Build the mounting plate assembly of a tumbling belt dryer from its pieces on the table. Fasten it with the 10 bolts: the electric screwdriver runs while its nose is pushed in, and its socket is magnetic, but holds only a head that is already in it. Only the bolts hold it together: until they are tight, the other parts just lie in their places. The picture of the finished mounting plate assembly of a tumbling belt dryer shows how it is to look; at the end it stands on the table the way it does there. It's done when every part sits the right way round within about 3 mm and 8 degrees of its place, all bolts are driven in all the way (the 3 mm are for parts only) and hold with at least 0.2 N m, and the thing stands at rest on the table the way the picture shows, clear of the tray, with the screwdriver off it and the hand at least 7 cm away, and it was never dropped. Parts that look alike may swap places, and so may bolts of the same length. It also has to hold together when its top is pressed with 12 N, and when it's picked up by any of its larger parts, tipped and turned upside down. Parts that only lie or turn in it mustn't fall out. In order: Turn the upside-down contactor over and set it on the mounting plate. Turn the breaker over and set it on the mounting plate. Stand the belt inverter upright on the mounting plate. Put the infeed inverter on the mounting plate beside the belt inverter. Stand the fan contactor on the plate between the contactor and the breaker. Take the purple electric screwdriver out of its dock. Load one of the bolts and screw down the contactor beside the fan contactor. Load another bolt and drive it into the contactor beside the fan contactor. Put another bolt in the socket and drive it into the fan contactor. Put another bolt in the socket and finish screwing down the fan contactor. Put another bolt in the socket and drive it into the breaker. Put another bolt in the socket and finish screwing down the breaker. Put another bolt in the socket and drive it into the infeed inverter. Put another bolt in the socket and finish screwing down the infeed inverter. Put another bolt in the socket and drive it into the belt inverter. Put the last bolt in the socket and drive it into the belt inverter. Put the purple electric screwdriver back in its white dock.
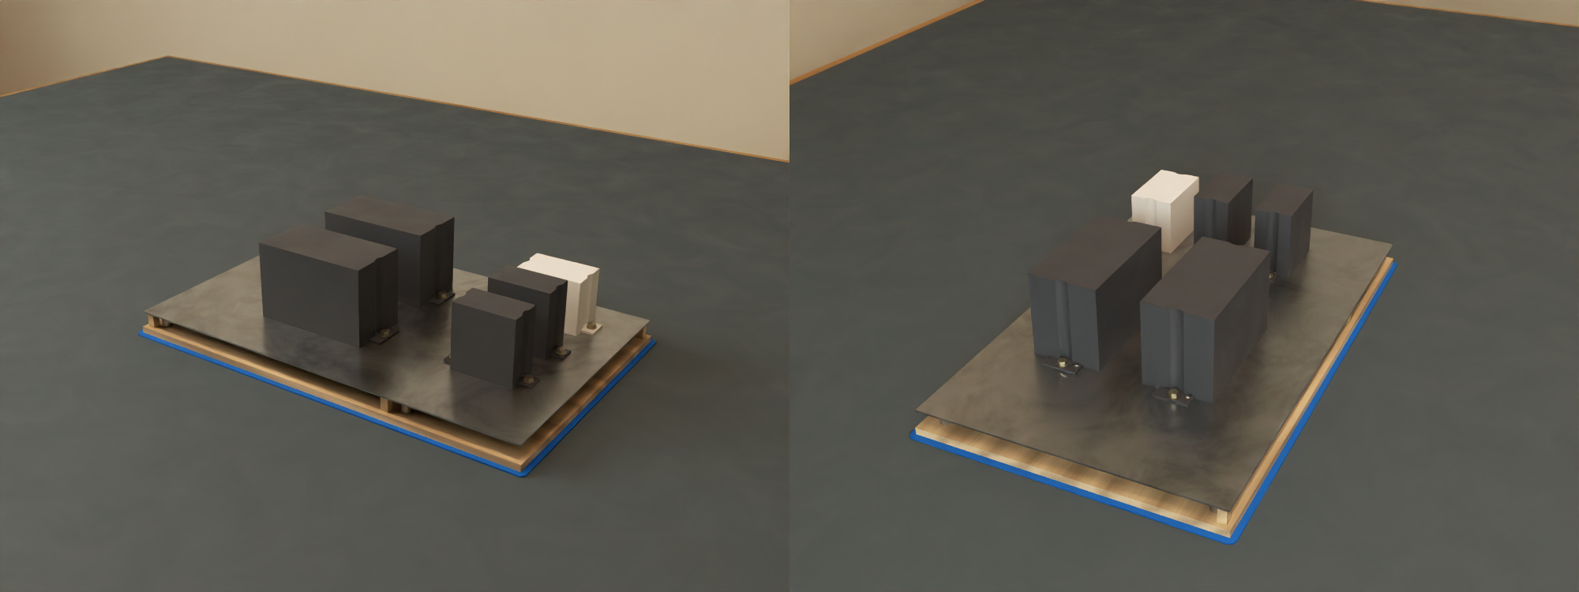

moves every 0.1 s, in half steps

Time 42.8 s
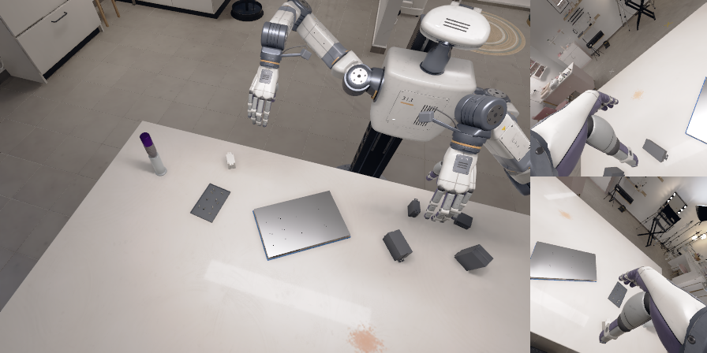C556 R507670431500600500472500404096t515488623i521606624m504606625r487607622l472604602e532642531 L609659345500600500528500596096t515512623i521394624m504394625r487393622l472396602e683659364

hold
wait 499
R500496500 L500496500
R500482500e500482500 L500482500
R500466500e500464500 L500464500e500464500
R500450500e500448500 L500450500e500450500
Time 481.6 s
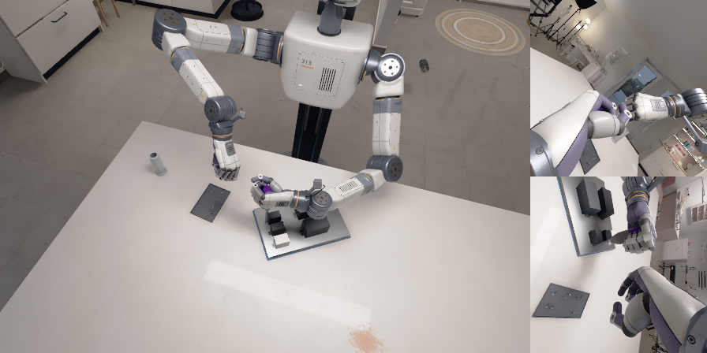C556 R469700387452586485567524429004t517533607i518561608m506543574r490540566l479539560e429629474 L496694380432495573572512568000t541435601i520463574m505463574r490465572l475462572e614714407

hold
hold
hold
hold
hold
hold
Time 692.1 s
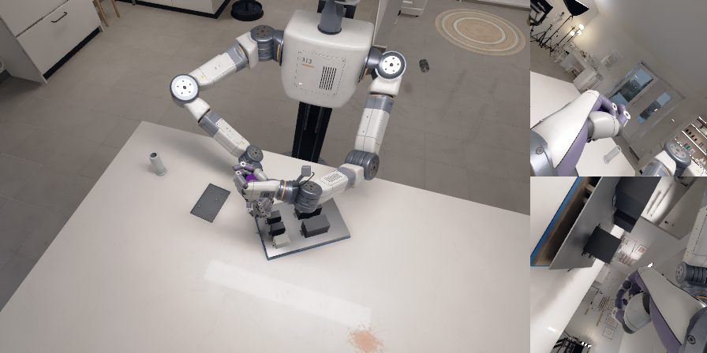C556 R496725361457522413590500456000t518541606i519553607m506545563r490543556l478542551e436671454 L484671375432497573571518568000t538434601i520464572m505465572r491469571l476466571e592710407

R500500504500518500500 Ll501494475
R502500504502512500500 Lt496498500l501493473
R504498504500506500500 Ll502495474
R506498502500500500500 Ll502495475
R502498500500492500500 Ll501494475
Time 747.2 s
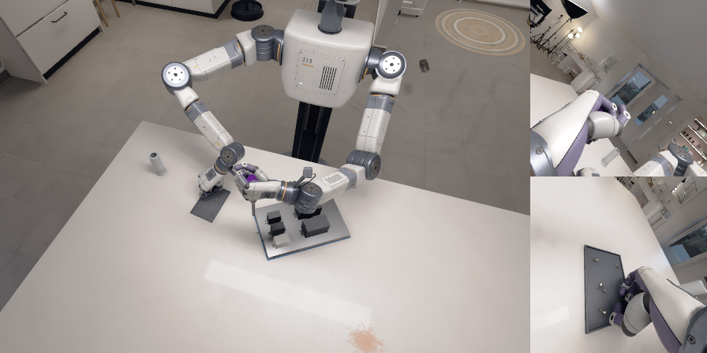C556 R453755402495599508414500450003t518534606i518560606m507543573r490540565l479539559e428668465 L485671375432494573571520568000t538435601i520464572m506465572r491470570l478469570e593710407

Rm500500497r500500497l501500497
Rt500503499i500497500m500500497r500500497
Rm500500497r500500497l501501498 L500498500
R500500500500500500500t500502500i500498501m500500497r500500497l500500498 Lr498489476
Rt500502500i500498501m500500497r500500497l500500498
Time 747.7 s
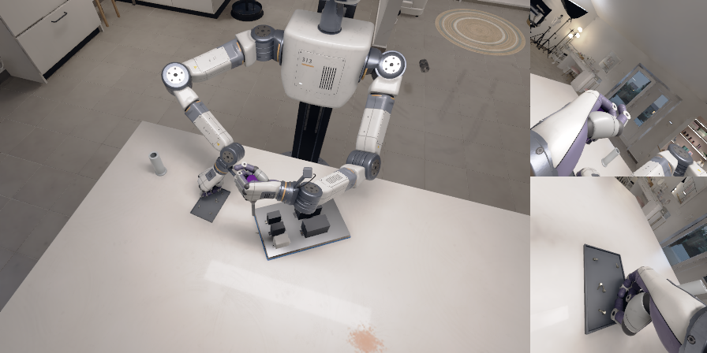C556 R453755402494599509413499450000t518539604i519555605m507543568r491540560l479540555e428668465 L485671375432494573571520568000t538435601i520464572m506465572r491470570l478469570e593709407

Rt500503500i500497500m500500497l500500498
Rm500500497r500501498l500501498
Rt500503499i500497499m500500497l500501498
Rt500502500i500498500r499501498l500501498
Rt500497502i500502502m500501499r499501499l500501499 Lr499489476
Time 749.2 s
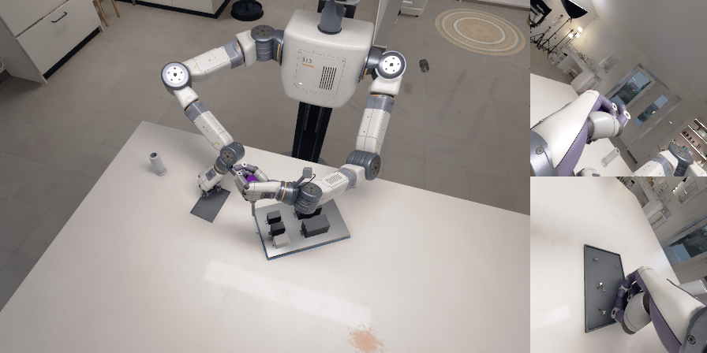C556 R454755403495599509414500450000t518540606i519554607m507545563r490543556l478542551e428668466 L485671375432494573571520568000t538435601i520464572m505465572r491470570l478469570e593710407

Ri500495498
R500496500 Lm500494479
hold
Ri501494497
hold
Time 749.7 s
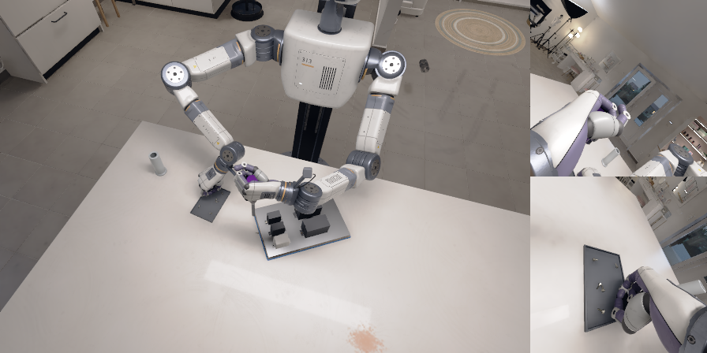C556 R454754403495599509413501450000t518540606i519553607m507545563r490543556l478542551e428668466 L485671375432494573571520568000t538435601i520464572m505465572r491470570l478469570e593709407

Rt500506497 Li502493482
R500498500t500505497i501495497
R500490500i501496498
R500482500t501504498 Li501493482
R500478502t500503498l501500501
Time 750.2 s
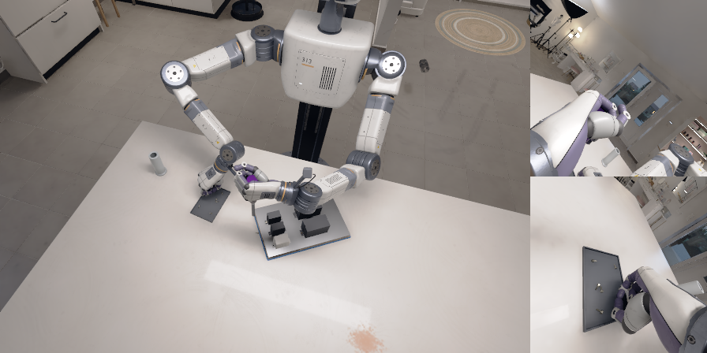C556 R454752403495599509413500450000t518540606i519553607m507545563r490543556l478542551e428667466 L485671375432494573571520568000t538435601i520464572m505465572r491470570l478469570e593709407

R500480502i500497498m500499501r500500501
Rm500499502r500499501
R500496500t500503499r500499501l500499501 Lm501494479r499489476
Rm500500502r500499501l500499502
Rt500502499
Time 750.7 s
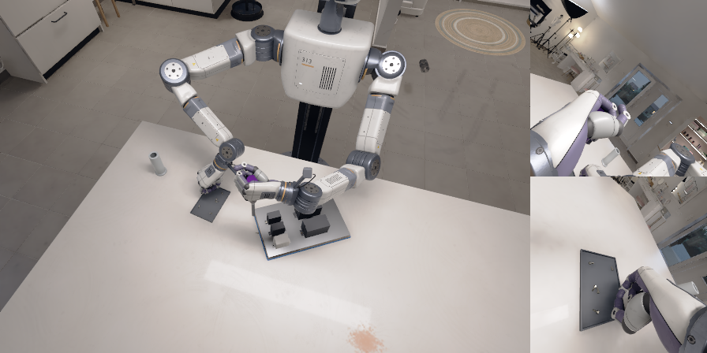C556 R454750403495599509414500450000t518540606i519553607m507544565r490542558l478541553e427666467 L485671375432494573571520568000t538435601i520464572m506465572r491470570l478469570e593710407

Rr500500501
Ri500498499
Rm500500501r500500501 Lm500494479
hold
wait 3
Rl501500501
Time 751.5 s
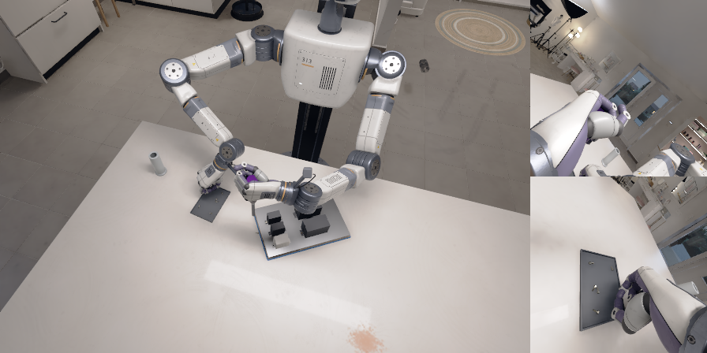C556 R454750403495599509413500450000t518540606i519553607m507544566r490542559l478541553e427666467 L485671375432494573571520568000t538435601i520464572m506465572r491470570l478469570e593710407

hold
hold
hold
hold
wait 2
R500496500
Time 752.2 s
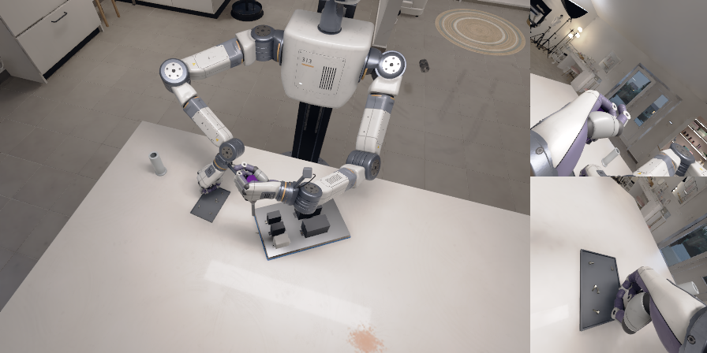C556 R454750403495599509414501450000t518540606i519553607m507544566r490542559l479541554e427666467 L485671375432494573571520568000t538435601i520464572m506465572r491470570l478469570e593710407

R502492500500498502500
R504488498498494504500
R506488498498490506500
R508486498498486510500
R510484496496482514500
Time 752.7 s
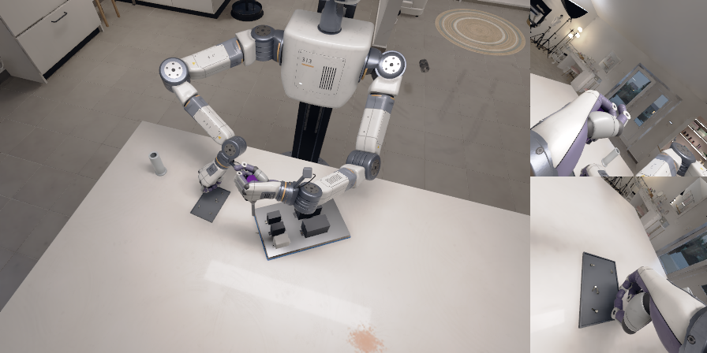C556 R455747402489599507418495443000t518540606i519553607m507544566r490542559l479541554e427665467 L485671375432494573571520568000t538435601i520464572m506465572r491470570l478469570e593710407

R514484494496478518500
R518486494494474520500e506490484
R518486494494472520500 Le500500500
R518488494494470522500
R518486494494470522500 Lm499494479
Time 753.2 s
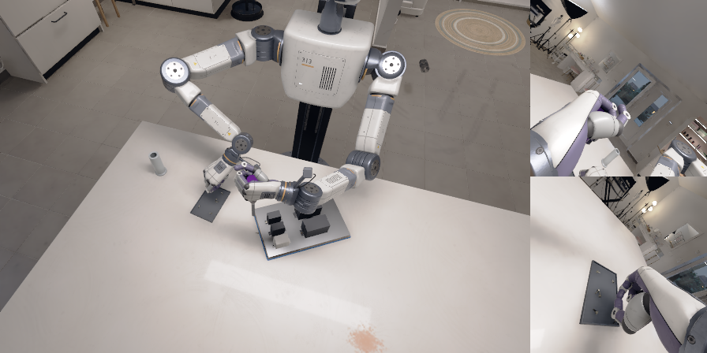C556 R458743400471596497436479426000t518540606i519553607m507544566r490542559l479541554e429662463 L485671375432494573570520568000t538435601i520464572m506465572r491470570l478469570e592710407

R518492496494470522500 Li500493482
R516490492494472522500
R516492492494472522500e502508496
R516490494494470522500e498516506 Li501493482m500494479
R516490496494470522500
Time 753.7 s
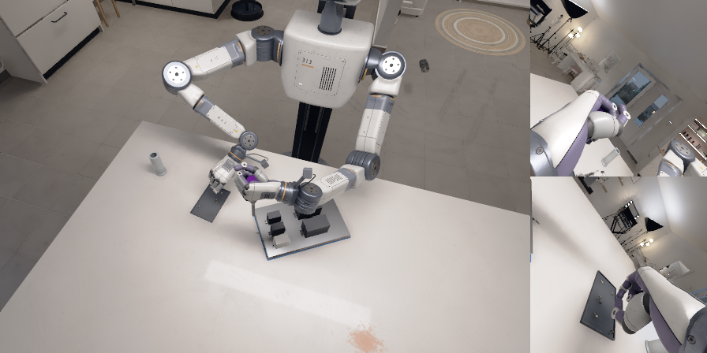C556 R462740398455588483463464414000t518540606i519553607m507544566r490542559l479541554e430664462 L485671375432494573571520568000t538435601i519464572m505465572r491470570l478469570e592710407

R516492496494472520500e498514508
R516492494494472520500e496518512
R514492494494470522500e492520518
R514490494494470522500i501497498e492520520
R514490494494470522500e490520524
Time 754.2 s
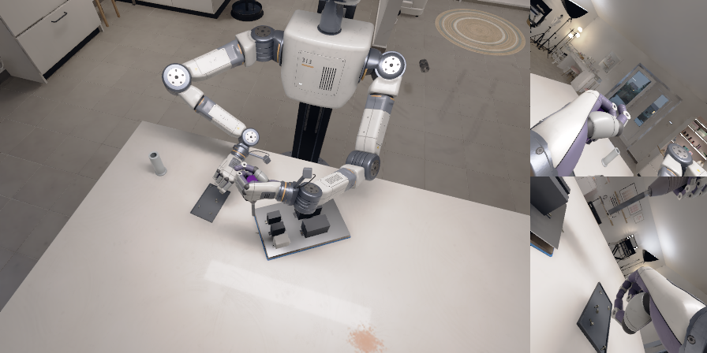C556 R465737395446577466493456411000t518540606i519553607m507544566r490542559l479541554e428668465 L485671375432494573571520568000t538435601i519464572m505465572r491470570l478469570e592710407

R514490494494470522500e490518526
R514492494494470522500e490518528
R512492494494472520500e490514530
R512492494494470520500 Lm501494479
R512492494494470522500e490504524
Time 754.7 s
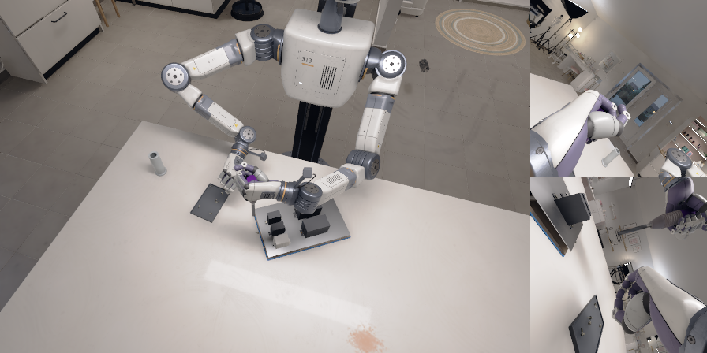C556 R469735393444565448525453415000t518540606i520553607m507544567r490542559l479541554e426671471 L485671375432494573570520568000t538435601i519464572m506465572r491470570l478469570e593709407

R514492494494470522500e490508526
R514490494494470520500
R512488494494470520500e490498526
R510492496494470522500t501502499e490502530 Lm500494479
R512492494494470522500
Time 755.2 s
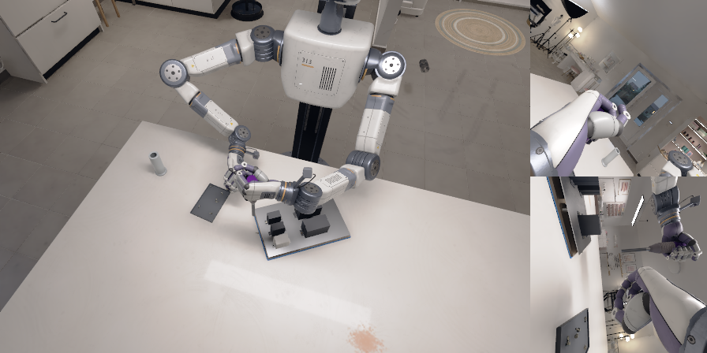C556 R472732391448551431554457428000t518540606i520553607m507544567r490542559l479541554e424672478 L485671375432494573571520568000t538435601i520464572m506465572r491470570l478469570e593710407

R512490494494470520500
R512490494494470520500e494494522 Li502493482
R512490494494472522500e492500528
R512490494494472522500
R512490494494470522500 Li501493482
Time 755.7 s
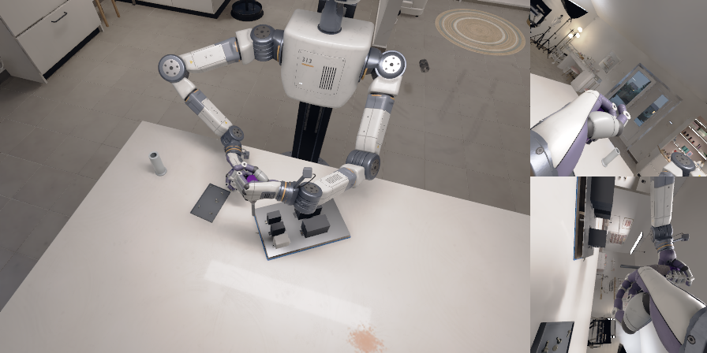C556 R476729389459538417578466447000t518540606i520553607m507544567r490542559l479541554e422671483 L485671375432494573571520568000t538435601i520464572m506465572r491470570l478469570e592710407

R508488492494470520500
R510490492494470520500i500498499
R510490494494470520500
R510490494494470522500
R510490494496470522500
